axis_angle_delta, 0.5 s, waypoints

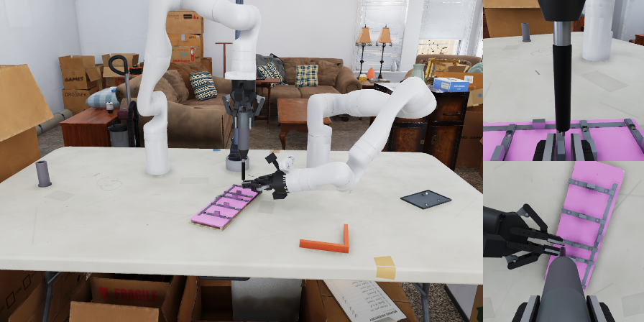R 362 40 293, -1 0 -100, -12 -99 0, 38. L 371 63 80, -41 -88 -26, -91 42 0, 12. Camera 1581 91 585, -94 -4 -33, -5 100 0

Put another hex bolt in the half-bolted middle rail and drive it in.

right position: -0.1 0.1 -0.6; gripper: 2.8
left position: -0.6 2.2 -0.1; rotation: 0.89 -0.44 0.11 4.7; gripper: 0.0
